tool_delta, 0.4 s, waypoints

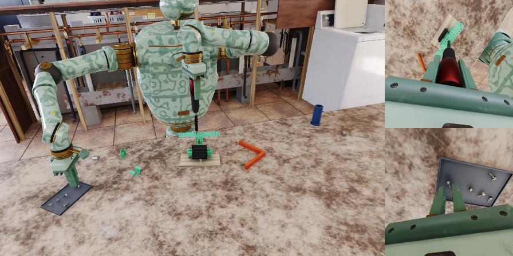R -462 600 702, 0 100 1, 0 1 -100, 15. L -6 343 860, 1 100 0, -38 1 92, 35. Base. Camera 1392, -2 49 87, 100 5 0

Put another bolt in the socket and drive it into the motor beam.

R497501516499500500494 L500500499500500500466
